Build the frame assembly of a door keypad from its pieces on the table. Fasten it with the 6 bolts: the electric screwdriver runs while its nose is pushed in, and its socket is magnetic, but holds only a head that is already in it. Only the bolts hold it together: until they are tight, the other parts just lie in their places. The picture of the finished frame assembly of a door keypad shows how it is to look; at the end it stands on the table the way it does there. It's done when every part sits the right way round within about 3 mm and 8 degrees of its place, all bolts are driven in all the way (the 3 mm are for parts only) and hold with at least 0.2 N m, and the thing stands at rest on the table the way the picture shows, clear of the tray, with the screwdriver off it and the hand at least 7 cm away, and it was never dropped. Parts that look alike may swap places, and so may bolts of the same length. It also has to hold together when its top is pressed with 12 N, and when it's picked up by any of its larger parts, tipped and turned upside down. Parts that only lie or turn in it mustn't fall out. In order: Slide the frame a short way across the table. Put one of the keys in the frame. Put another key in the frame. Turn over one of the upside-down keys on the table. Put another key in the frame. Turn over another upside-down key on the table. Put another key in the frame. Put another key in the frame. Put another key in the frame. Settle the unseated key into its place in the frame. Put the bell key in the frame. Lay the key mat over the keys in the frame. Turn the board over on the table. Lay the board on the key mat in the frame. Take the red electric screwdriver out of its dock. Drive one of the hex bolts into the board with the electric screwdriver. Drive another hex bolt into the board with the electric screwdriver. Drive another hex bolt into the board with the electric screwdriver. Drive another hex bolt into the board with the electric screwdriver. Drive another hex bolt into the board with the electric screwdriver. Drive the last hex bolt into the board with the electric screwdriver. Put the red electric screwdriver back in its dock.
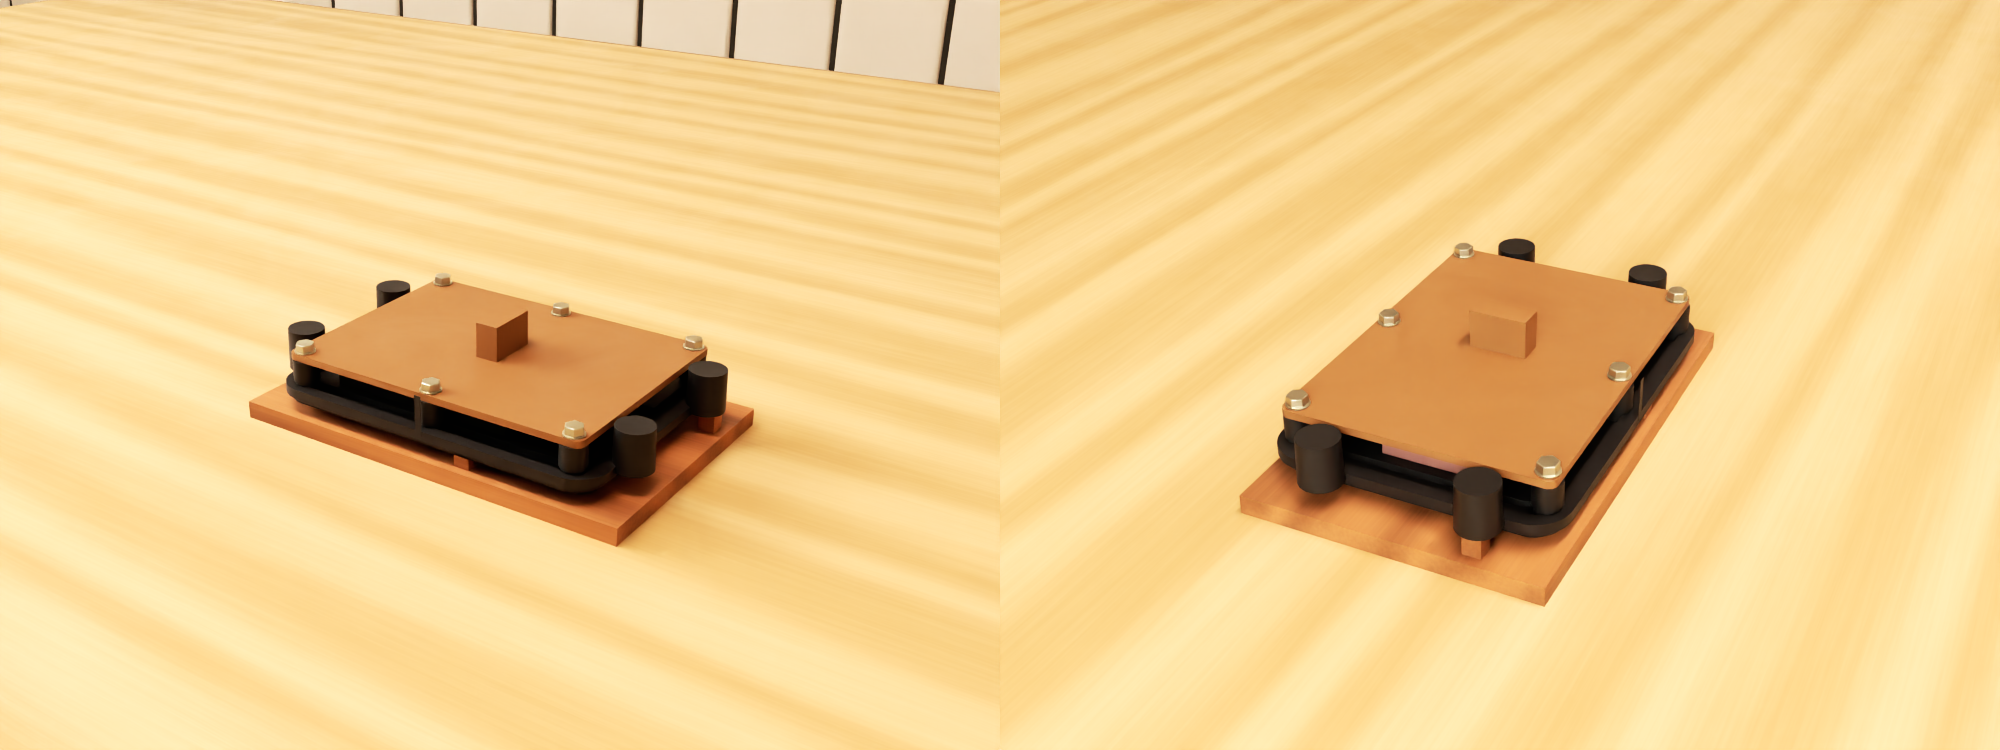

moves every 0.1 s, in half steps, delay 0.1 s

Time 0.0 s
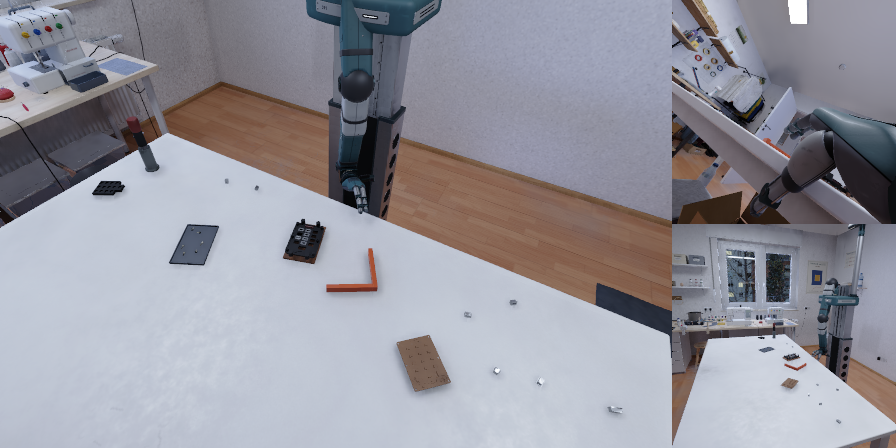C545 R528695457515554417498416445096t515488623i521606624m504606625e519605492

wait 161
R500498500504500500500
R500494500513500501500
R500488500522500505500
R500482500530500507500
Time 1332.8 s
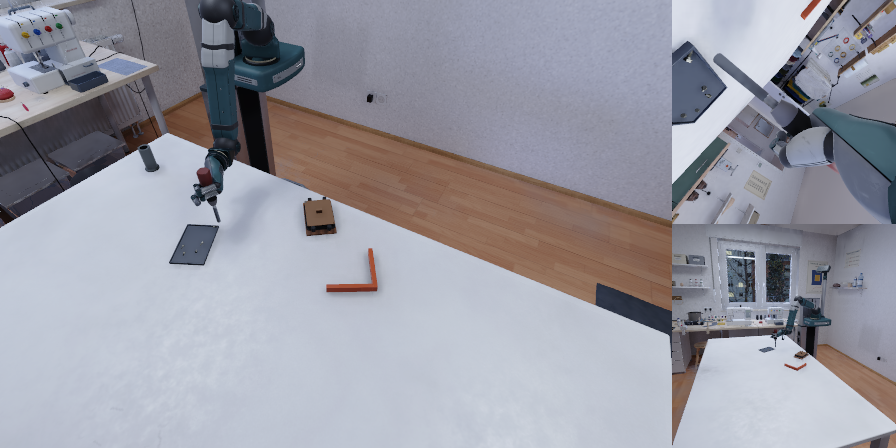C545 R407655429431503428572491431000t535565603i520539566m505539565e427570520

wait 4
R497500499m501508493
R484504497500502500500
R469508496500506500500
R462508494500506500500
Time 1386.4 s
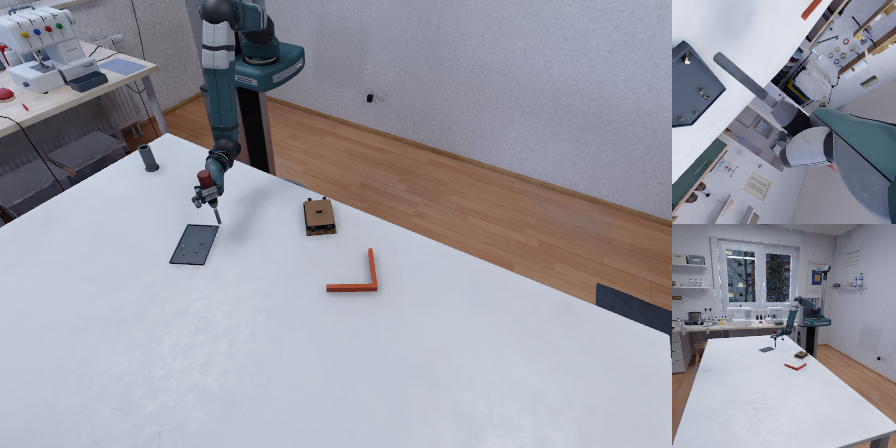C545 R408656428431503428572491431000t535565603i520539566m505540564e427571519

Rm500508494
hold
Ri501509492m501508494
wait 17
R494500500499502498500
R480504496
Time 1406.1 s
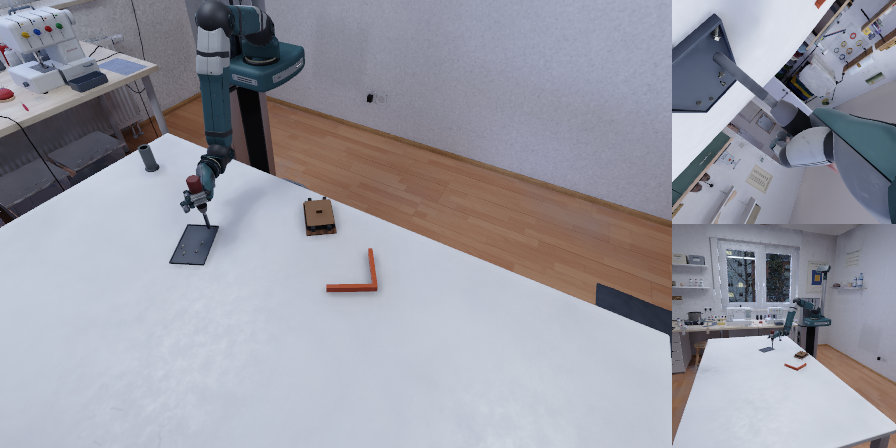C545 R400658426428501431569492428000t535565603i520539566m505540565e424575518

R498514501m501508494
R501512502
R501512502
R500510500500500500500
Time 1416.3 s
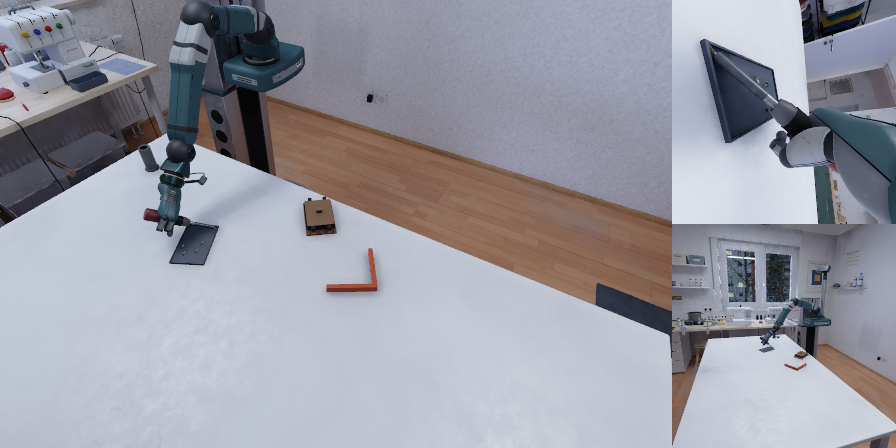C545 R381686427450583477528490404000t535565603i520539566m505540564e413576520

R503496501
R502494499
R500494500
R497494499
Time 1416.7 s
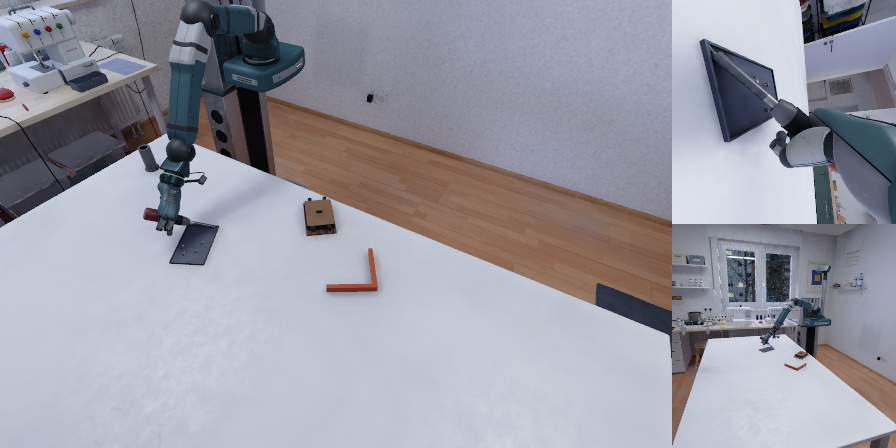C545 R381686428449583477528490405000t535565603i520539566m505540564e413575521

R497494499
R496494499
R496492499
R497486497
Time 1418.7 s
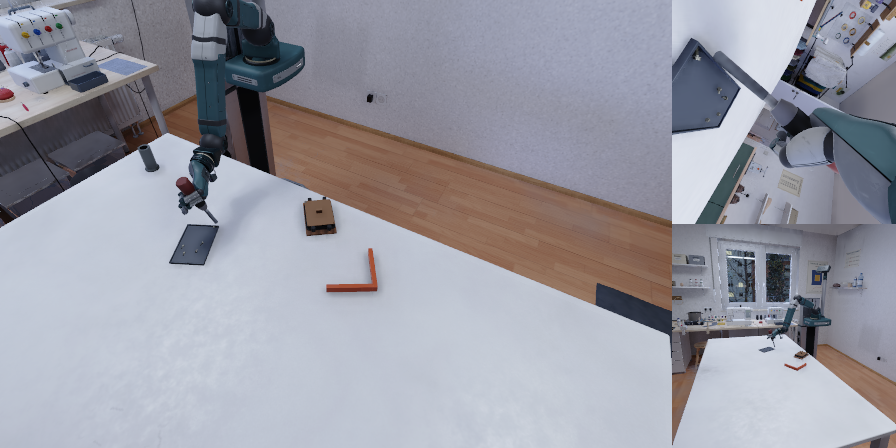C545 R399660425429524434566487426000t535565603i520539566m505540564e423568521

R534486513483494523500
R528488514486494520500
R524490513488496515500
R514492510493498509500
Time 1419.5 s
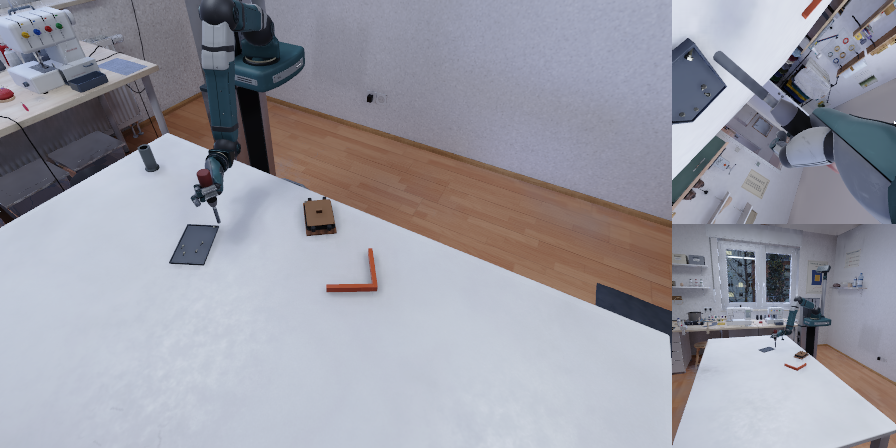C545 R407655429431501428572491431000t535565603i520539566m505540564e427571519

R500498500i501509491
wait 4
Ri501509492
hold
hold
hold
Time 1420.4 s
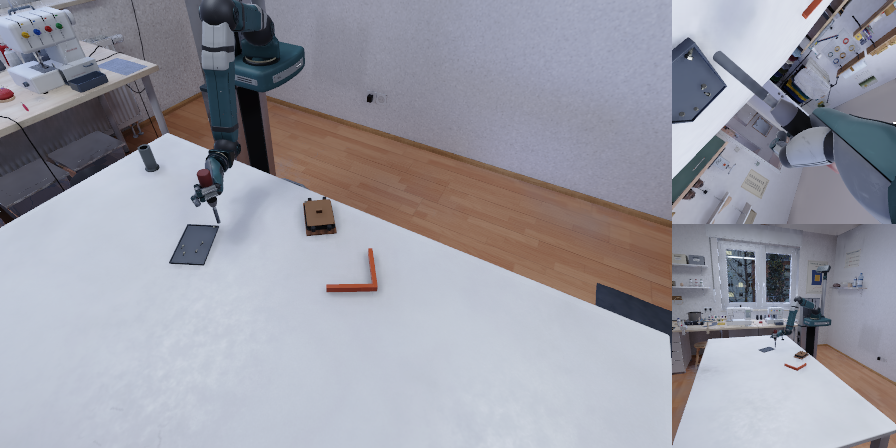C545 R407655429431500428572491431000t535565603i520539565m506540564e427571519

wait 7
Rm501509495
hold
hold
hold
hold
Ri502509492
Rm500508495
hold
hold
hold
hold
R498500501i501509492
R487502498500502500500
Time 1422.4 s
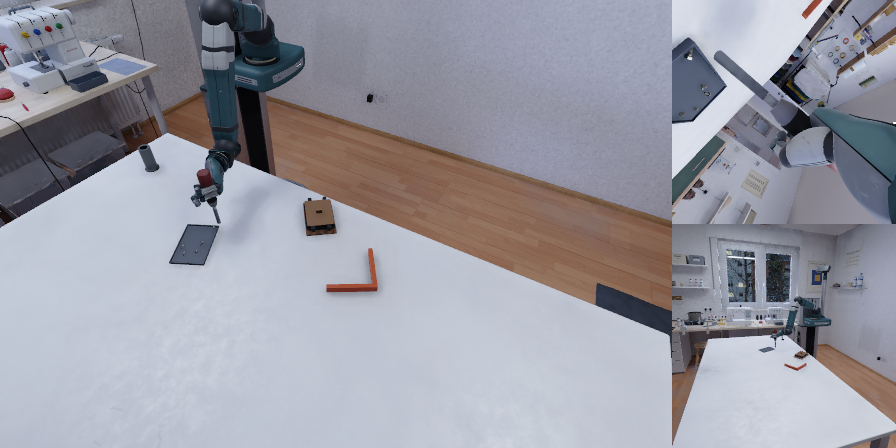C545 R407655429431500428572491431000t535565603i521539565m506540564e427571519

R471504495500504500500
R463504496499506498500m500508494
R463506496501506497500
R476512498502504499500
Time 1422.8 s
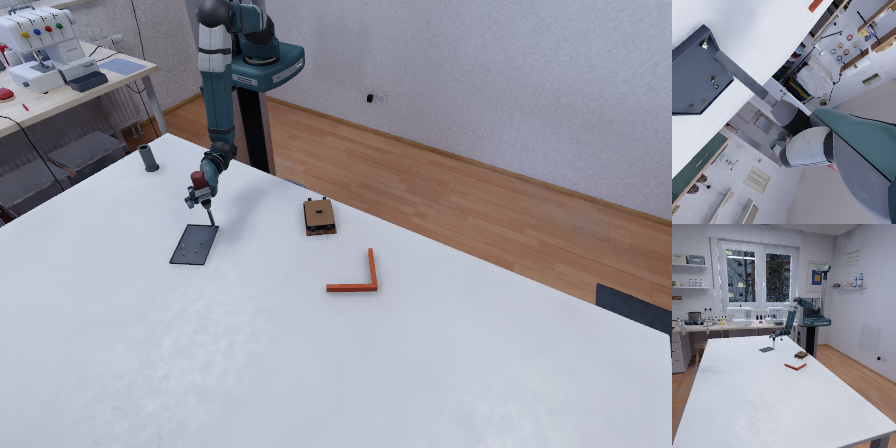C545 R402656428428500430570491429000t535565603i520539565m506540564e424573519

R489520500
R496522499
R497516499
R500512500
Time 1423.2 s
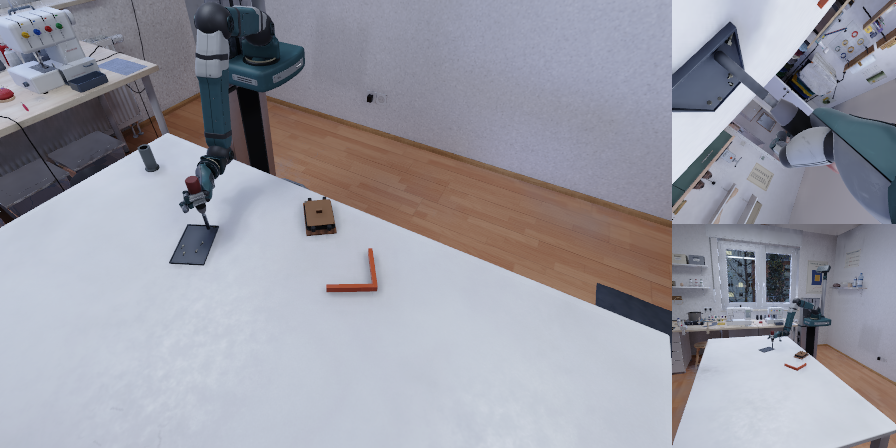C545 R399660428427500431568491427000t535565603i520539565m506540564e423576518

R501512502
R501512502500500500500
R501508502i501509492
R501498502
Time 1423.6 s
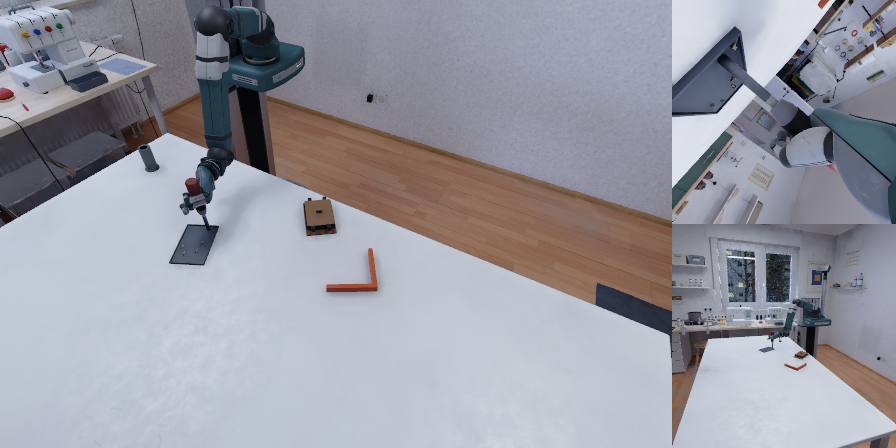C545 R399661428427501432568490427000t535565603i520539566m505539563e423578517

R503490501
R500484500502500499500
R497478497503500497500m500509496
R487486494507502489500
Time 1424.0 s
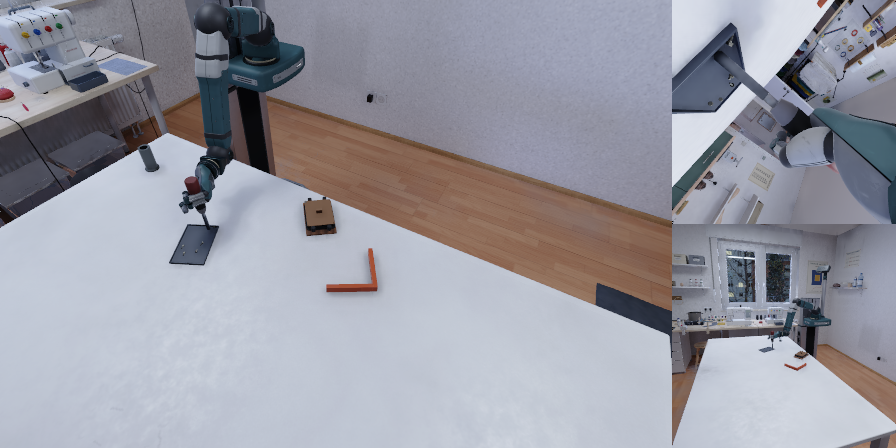C545 R398660428427502432568490427000t535565602i520539566m505540564e423576518

R479500488513504483500
R475512483517504475500
R471516485519506470500
R470518487519508470500
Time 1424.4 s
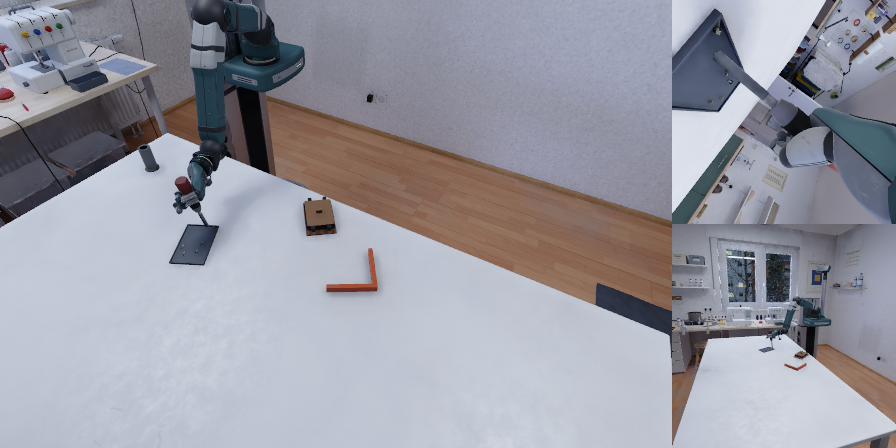C545 R394660425427516434565489425000t535565602i520539566m505540565e421572520

R473520488519508470500m500508494
R476522491521510469500
R475524496521510469500
R476524498519512470500
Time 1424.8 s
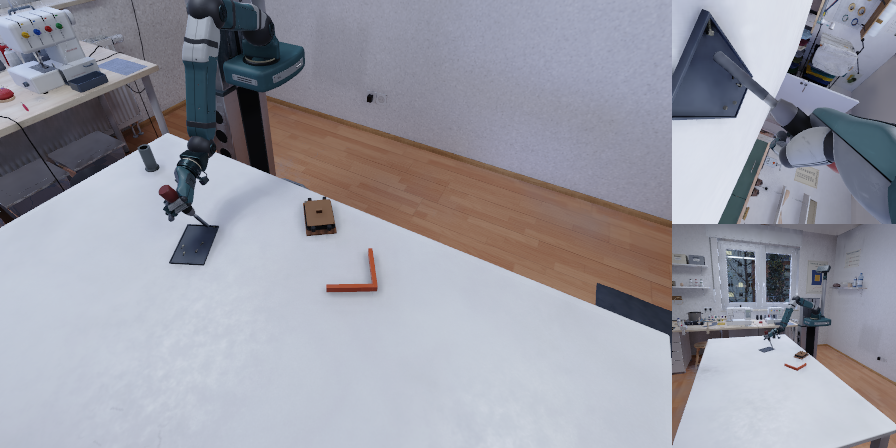C545 R388666423429541443557486419000t535565602i520539566m505540564e418570521

R477526500517512471500
R477528502517514471500
R478528503517516471500
R483528506518516473500
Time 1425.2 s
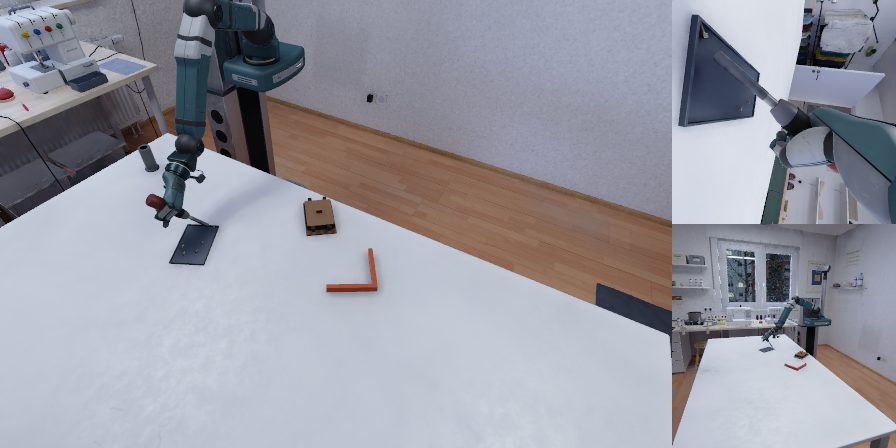C545 R382673423435562457546487412000t535565602i520539566m505540564e415571522

R486528509518516473500
R488528508515514476500
R492524507512512481500
R502520506509506489500
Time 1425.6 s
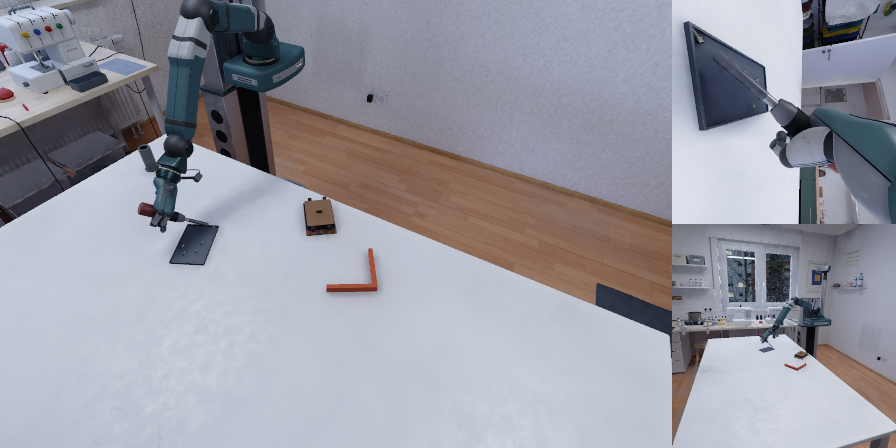C545 R379681425445579473533490406000t535565602i520539566m505540564e413573521

R510516505504502494500
R511510502
R506502500501500497500i502508491
hold
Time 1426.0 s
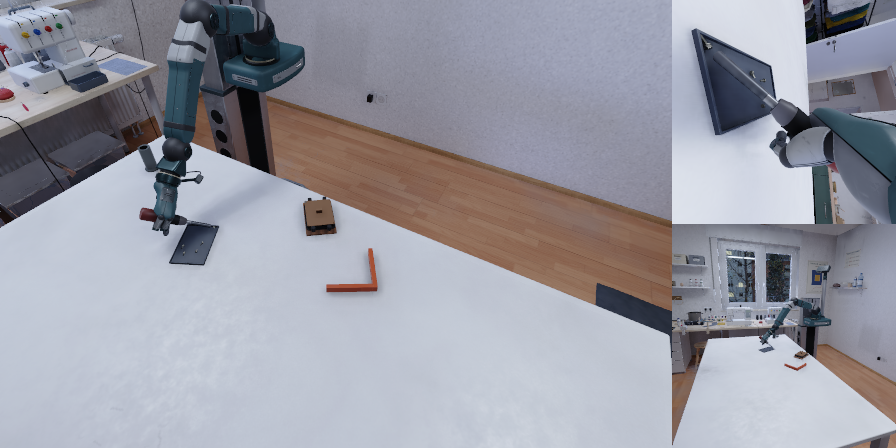C545 R379685427448583478529492405000t535565602i520539566m505540564e413575521

Rm501508495
hold
hold
hold
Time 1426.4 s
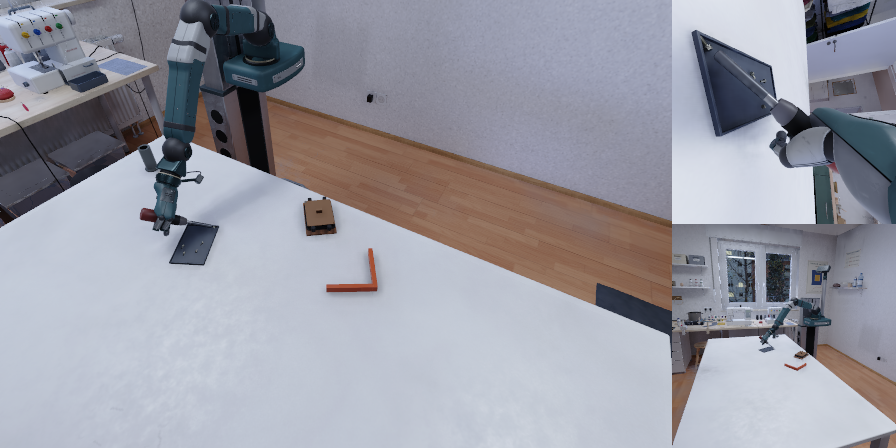C545 R379685427449583478529493405000t535565602i521539565m506540563e413575521

Ri501509491
hold
hold
hold
Ri501509491m500509496
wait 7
Rm500508495
hold
hold
hold
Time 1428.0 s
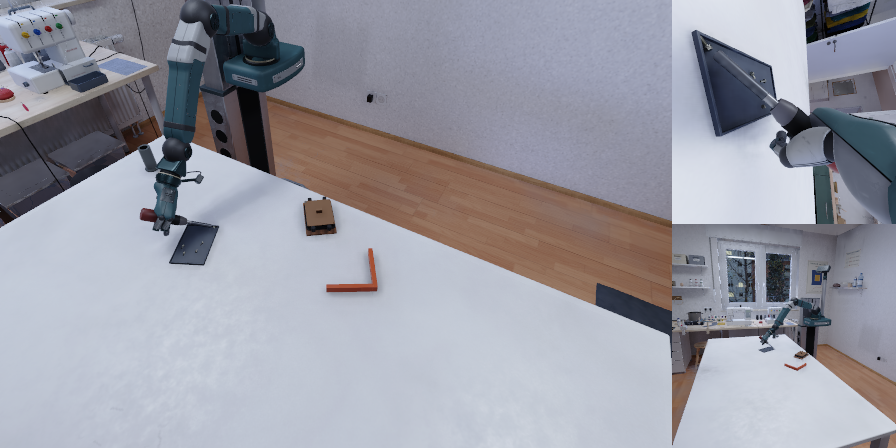C545 R379685427449583478529493405000t535565602i520539565m505540564e413575521

hold
hold
hold
hold
Ri501509492m500509496
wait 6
Ri501508491m500508495
hold
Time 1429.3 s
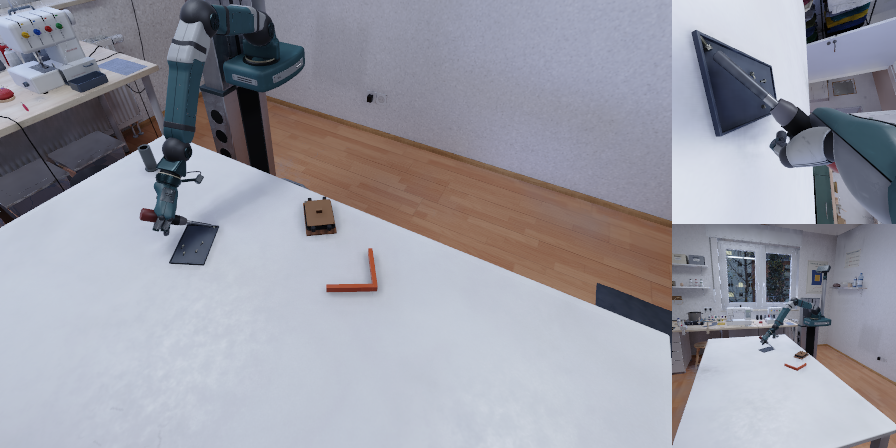C545 R379685427449583478529493405000t535565602i520540566m505540564e413575521

hold
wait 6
R505500496502498499500
R508500493506496500500
R508500493507494502500
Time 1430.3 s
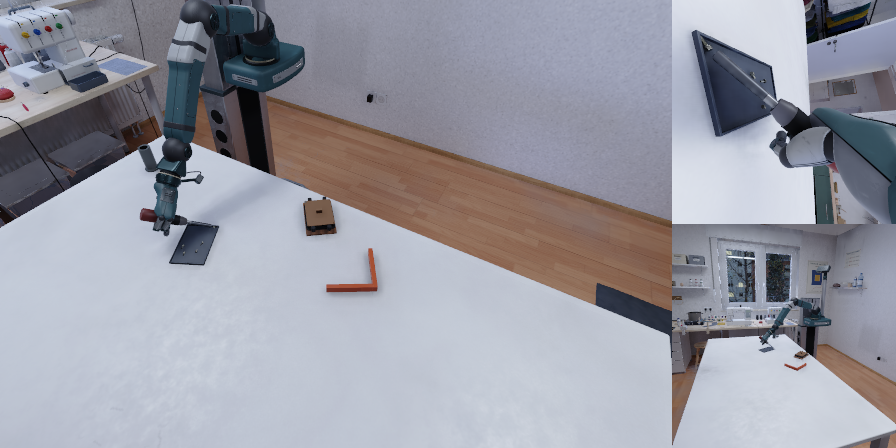C545 R380685426448583478530493405000t535565602i520539566m505540564e413575521

R506500494507494502500
R505502496m501508495
R506502498
R507502502
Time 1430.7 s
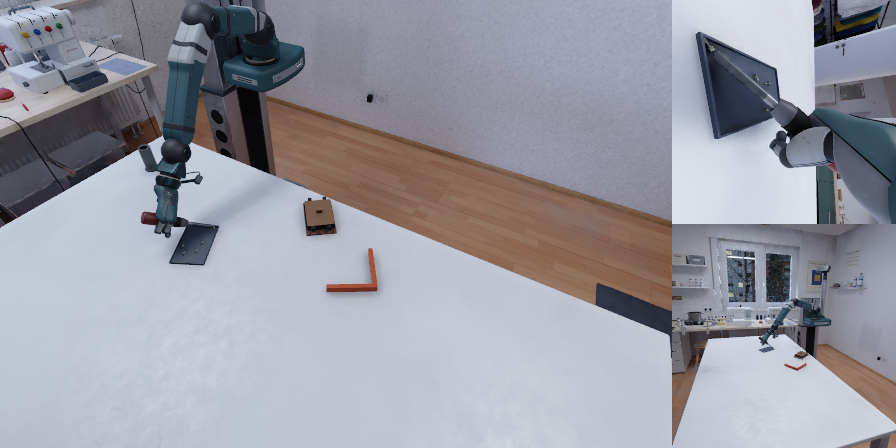C545 R381685425448583480533498406000t535565602i520539566m505540564e413577520

R507500502
R505500502
R505502502
R503502501
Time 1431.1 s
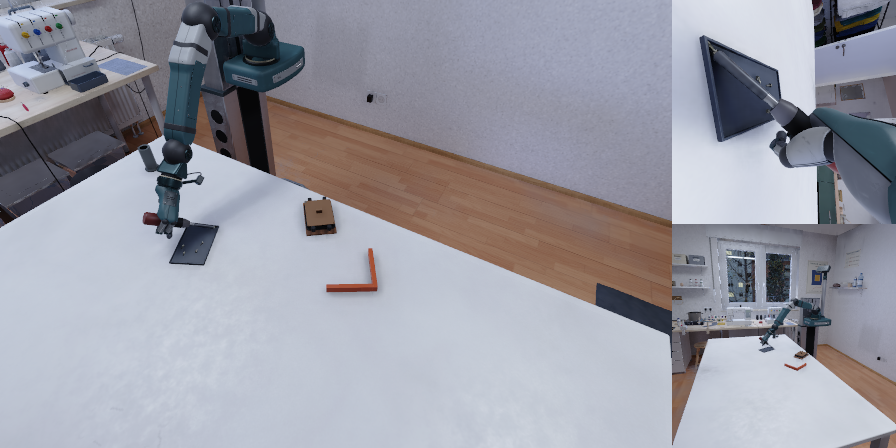C545 R381686425448583480533498406000t535565602i520539565m506540564e414577520

R503502501
hold
hold
R503500497505496502500
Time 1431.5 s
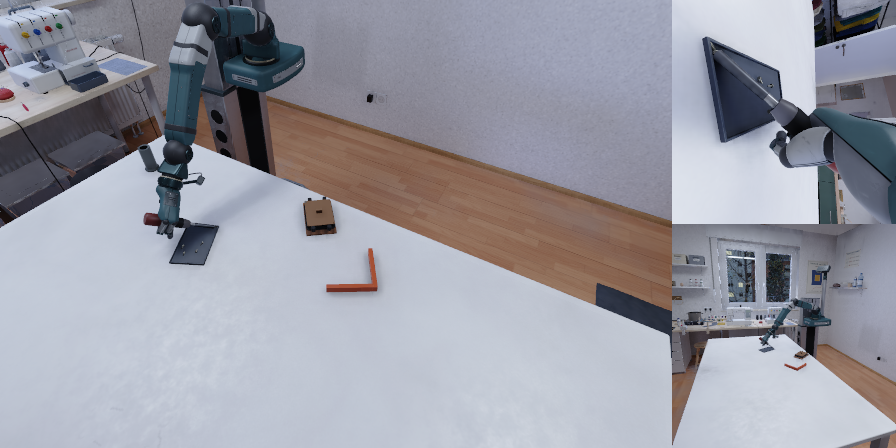C545 R382687425448583480533498406000t535565602i520539565m506540564e414577520

R507500489510492505500
R507498485511490507500
R508496487509488507500i502509492m500509496
R509496488509488507500
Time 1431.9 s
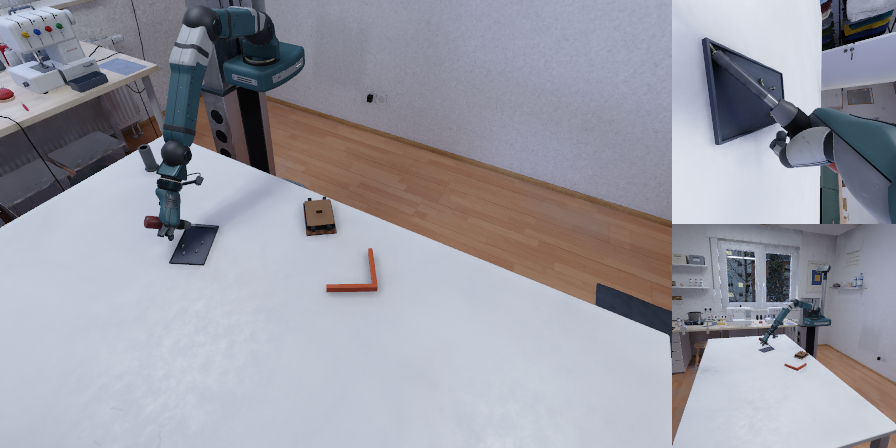C545 R383687423447583483537505407000t535565602i520539565m506540564e414578519

R509498488508488506500
R510498486508488506500
R510498486508488506500
R511498488506488506500m500508495
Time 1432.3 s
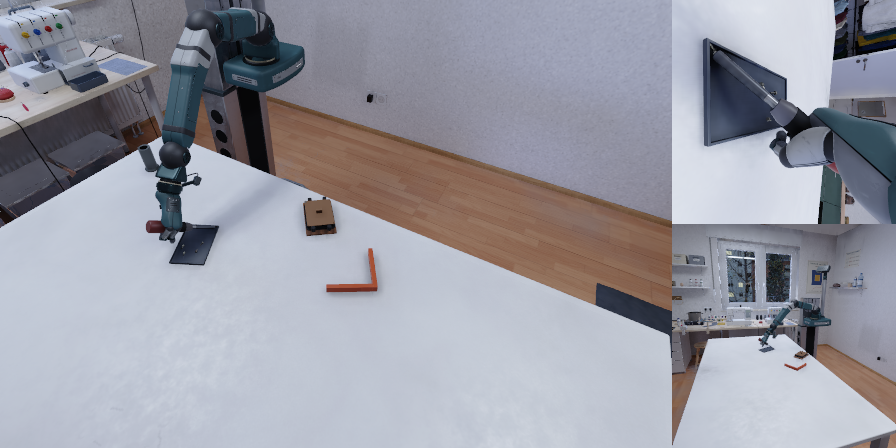C545 R385686420444582484545513411000t535565602i521539566m505540564e416581518

R511498488506488506500i501508491
R511498488506488506500
R512498485505488507500
R512498485505486507500
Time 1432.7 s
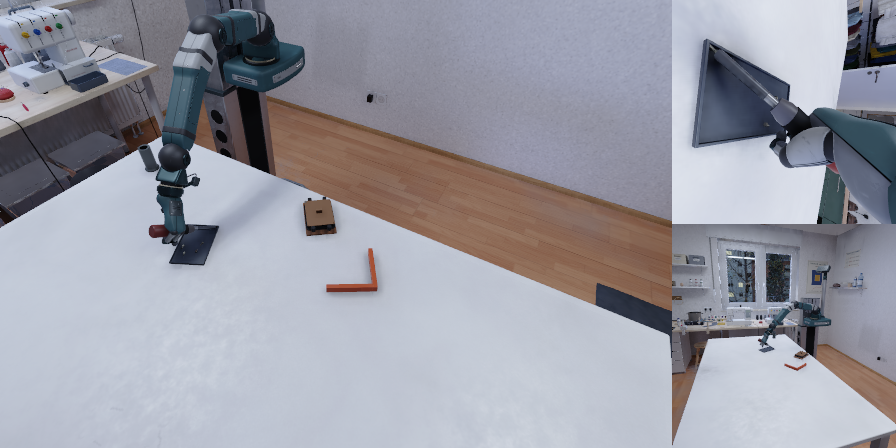C545 R387686417442580484551520416000t535565602i520539566m505540564e417584517

R512496487505486507500
R514496487505486507500
R514498487505486507500
R514498487505486507500
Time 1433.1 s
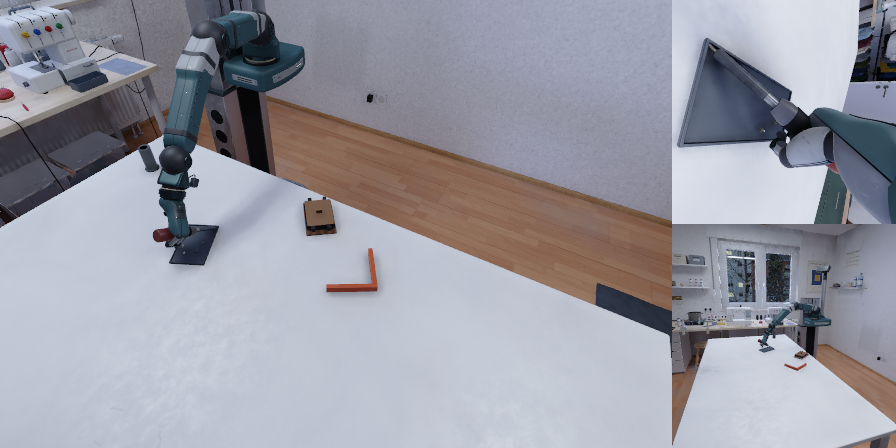C545 R389685414439577481558527423000t535565602i520539565m505540564e419587516

R515496488502488506500
R510496492501492504500
hold
R502498499
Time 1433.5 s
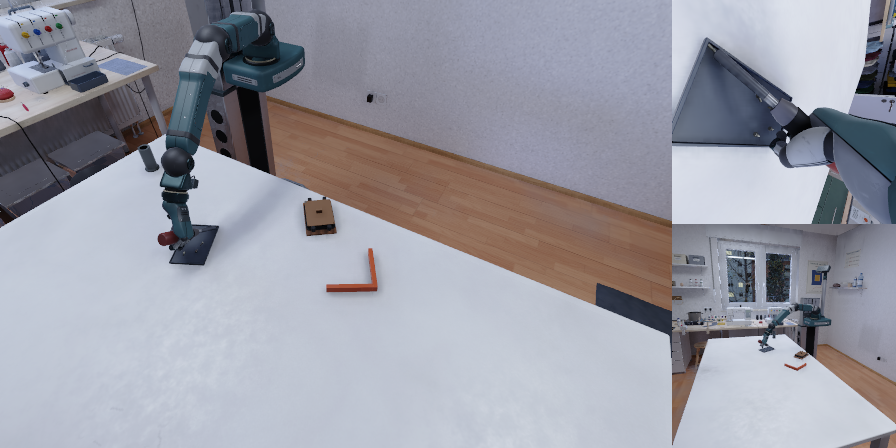C545 R392685411438575479562531428000t535565602i520539565m505540564e420589515

R503496501
R504494501
R504492499
hold
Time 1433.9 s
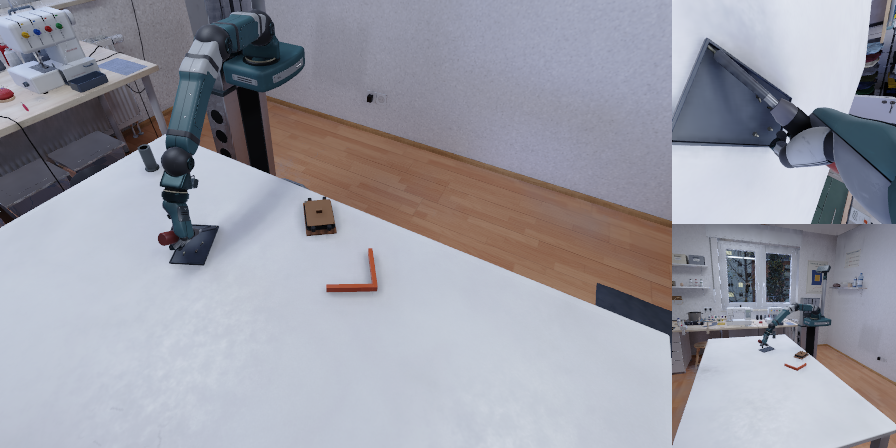C545 R392684411438575478563531429000t535565602i520539565m505540564e420589515

R503494501
R502496499
R503494497
R501494496
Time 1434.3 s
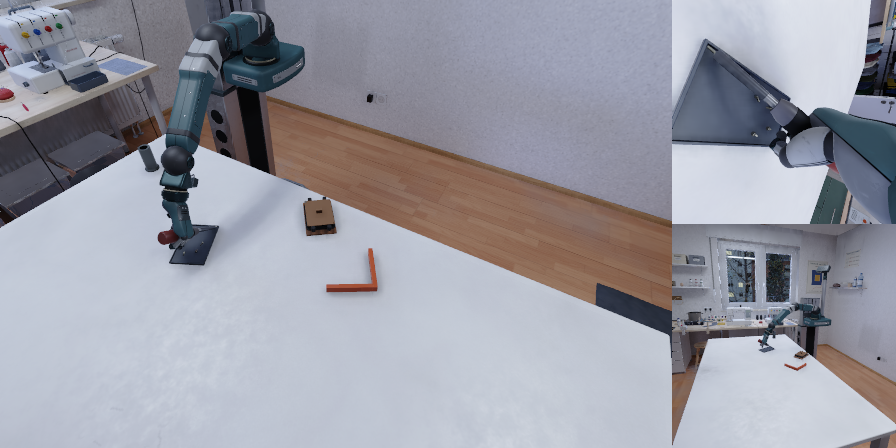C545 R392684411438575478563531429000t535565602i520539565m505540564e420588515

R501494496
R498494494
R500490494
R503482497496498501500
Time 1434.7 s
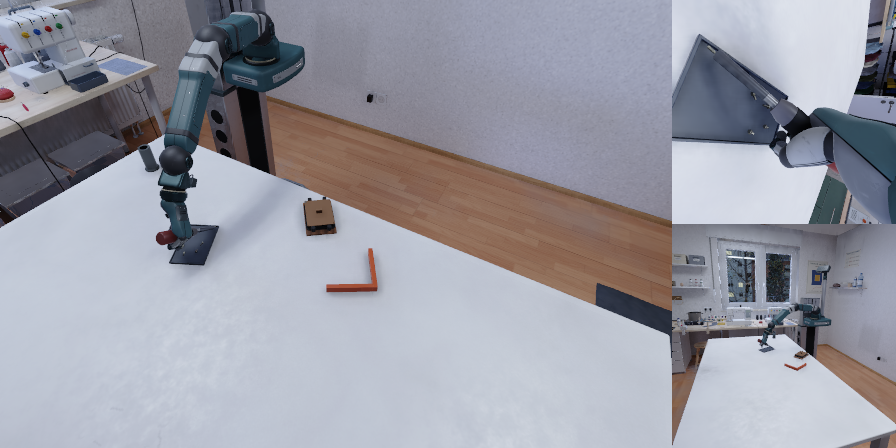C545 R391683410437575478563531429000t535565602i520539565m505540564e420589515

R508474499491498503500
R512470504483496506500
R516468509477494508500
R522466514472492510500
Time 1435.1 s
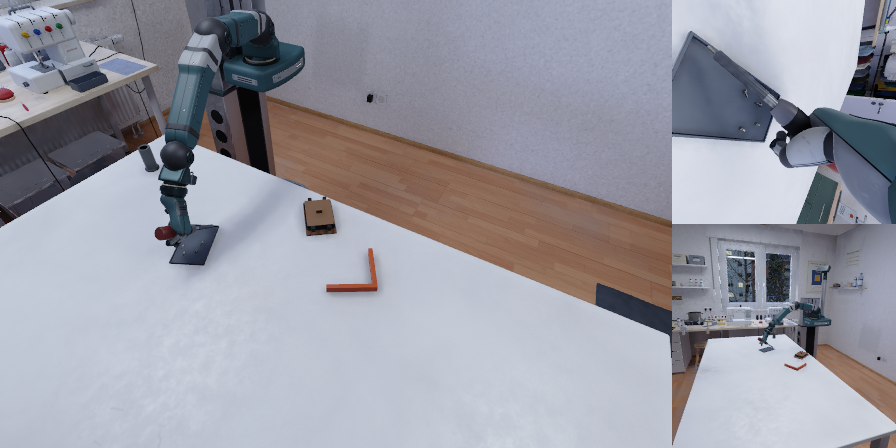C545 R392678410436571472563528428000t535565602i520539565m505540564e420583516

R525466517470490512500
R524466519470490512500
R524466521470492512500
R523468524469492513500
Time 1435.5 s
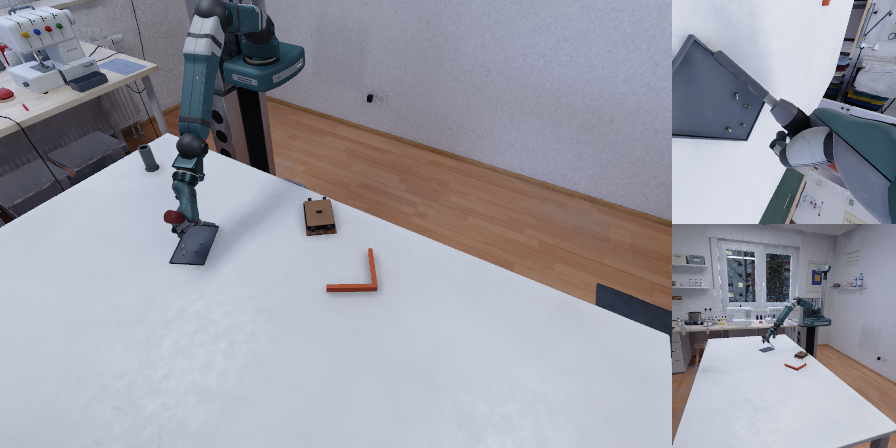C545 R396670412432557453566518427000t535565602i520539565m505540564e423572520

R524470526469492513500
R522474526469494513500
R520474527469494513500
R519476531469496513500
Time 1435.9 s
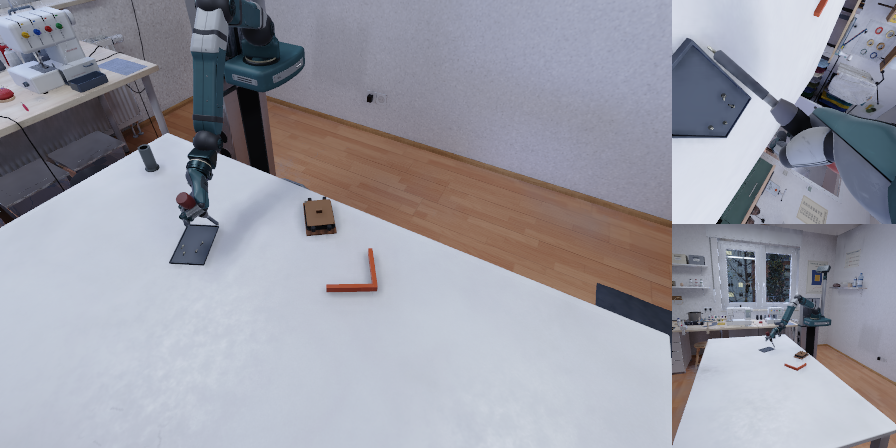C545 R401663417431537438569507428000t535565602i520539565m505540564e425567521

R520478533469496513500
R520482533469496513500
R517484530472496512500
R512488523477498508500
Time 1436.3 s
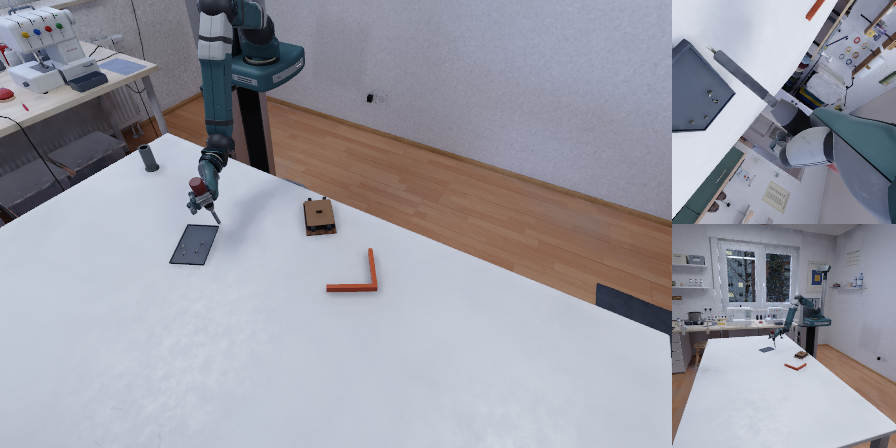C545 R406657424431514429571497430000t535565602i520539565m505540564e427568521

R508492518483498506500m501509496
R506496511491500503500i500509492
R501498504496500501500
hold
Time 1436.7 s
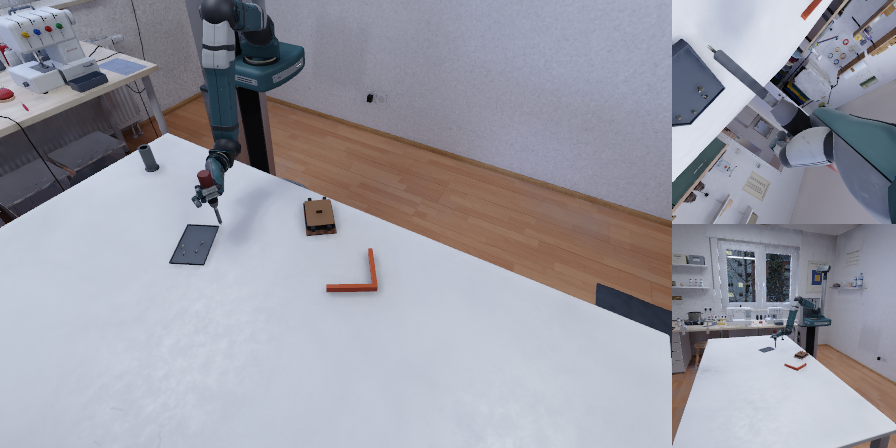C545 R409655428431502428572491431000t535565602i520539565m506540564e428571519

hold
hold
Ri502508492
Rm500508495
hold
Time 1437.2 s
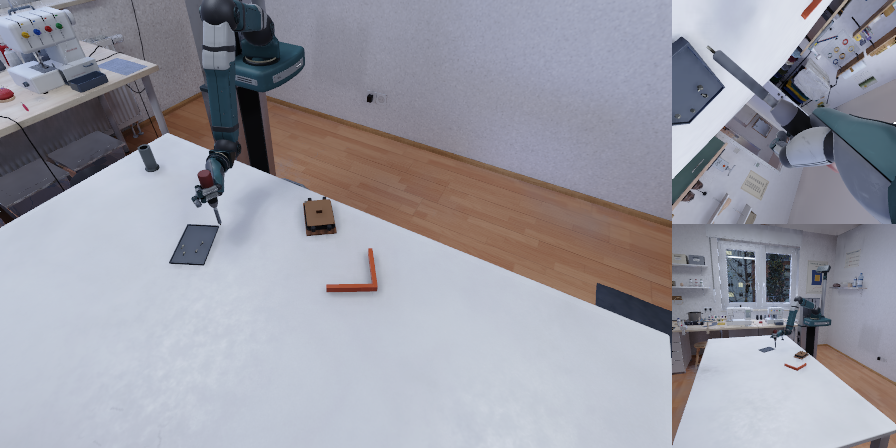C545 R408655428431501428572491431000t535565602i520540566m506540564e427571519

hold
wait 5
Ri501508491
hold
hold
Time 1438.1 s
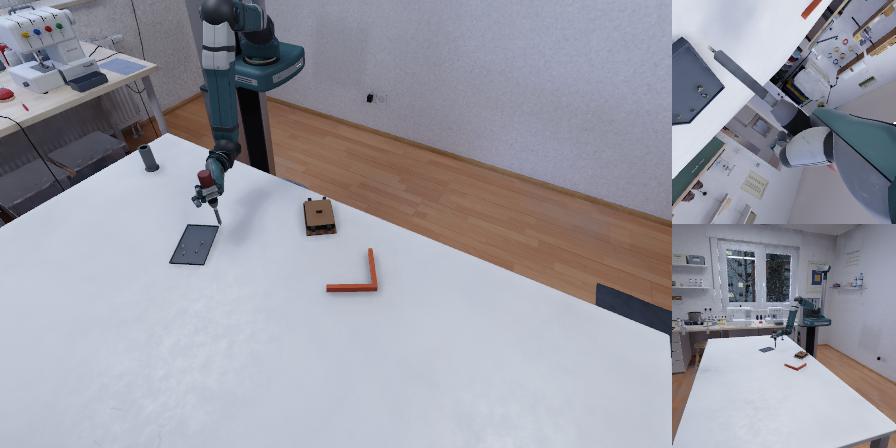C545 R408655428431501428572491431000t535565602i520539566m506540564e427571519

hold
hold
hold
Rm500509496
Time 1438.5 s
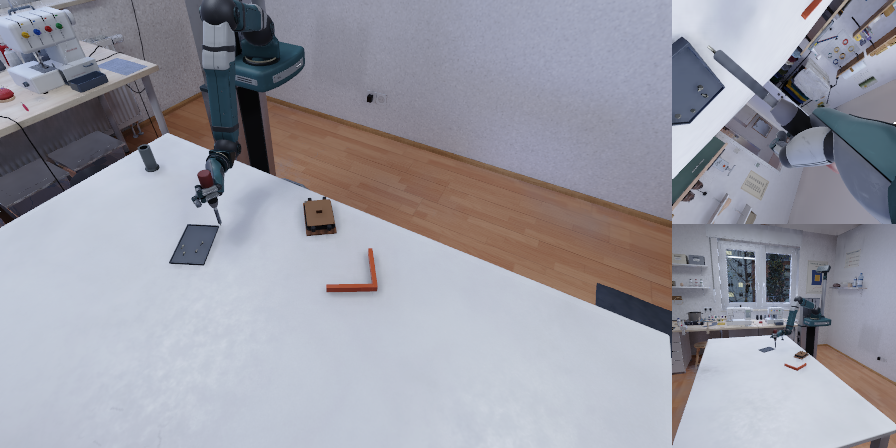C545 R408655428431501428572491431000t535565602i520539565m506540563e427571519

hold
hold
hold
hold
hold
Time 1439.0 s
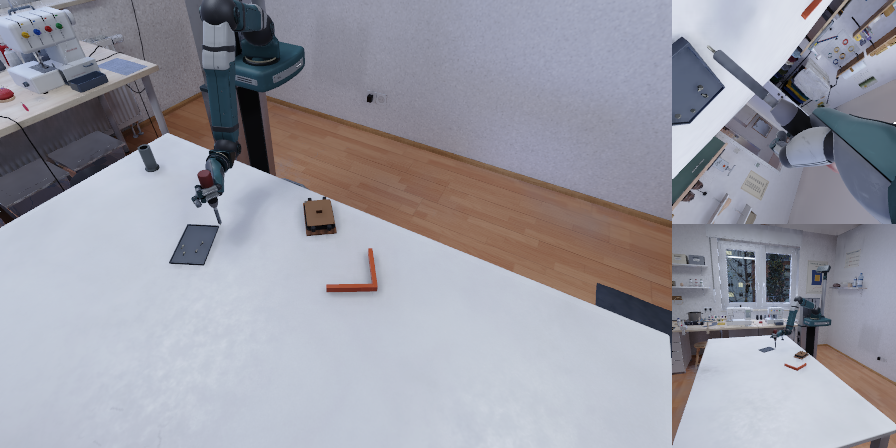C545 R408655428431501428572491431000t535565602i520539565m505540564e427571519

hold
Ri501509492
hold
hold
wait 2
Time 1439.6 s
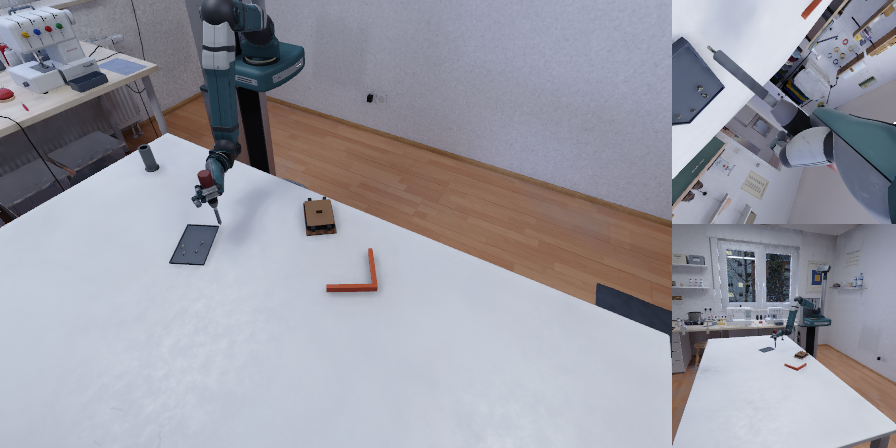C545 R408655428431501428572491431000t535565602i520540566m505540564e427571519

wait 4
Rm499508495
hold
Rm500508495
hold
Ri502508491
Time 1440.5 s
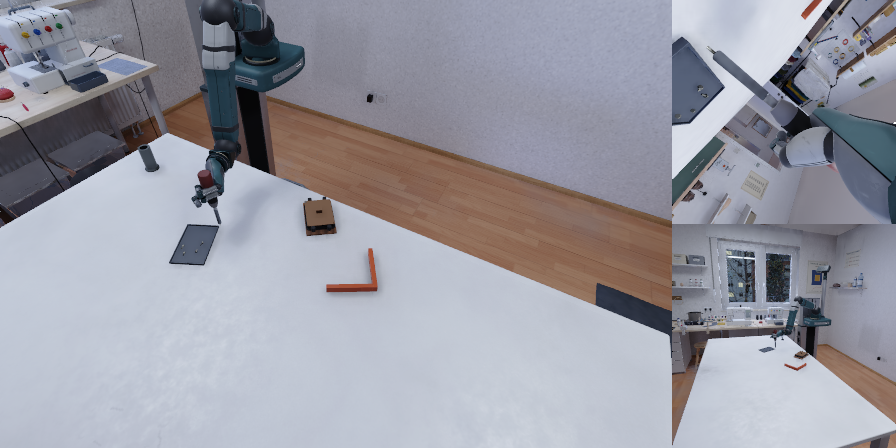C545 R408655428431501428572491431000t535565602i520539566m505540564e427571519

hold
hold
hold
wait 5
Ri501509492
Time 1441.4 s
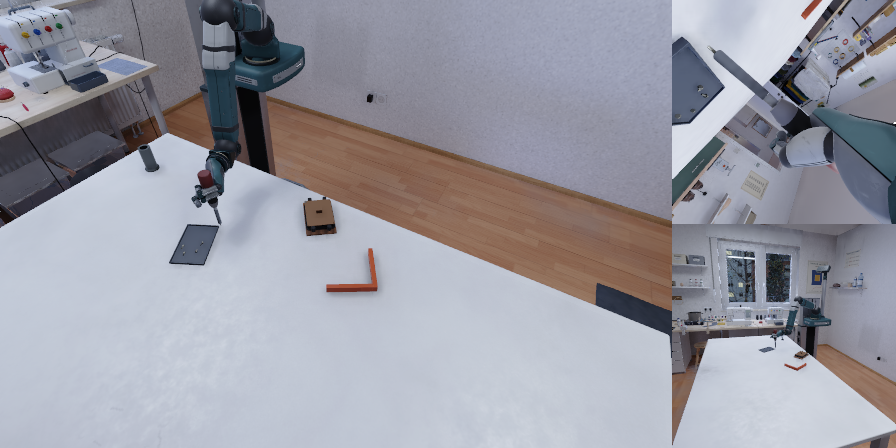C545 R408655428431501428572491431000t535565602i521539565m505540563e427571519

Rm501509496
hold
hold
hold
hold
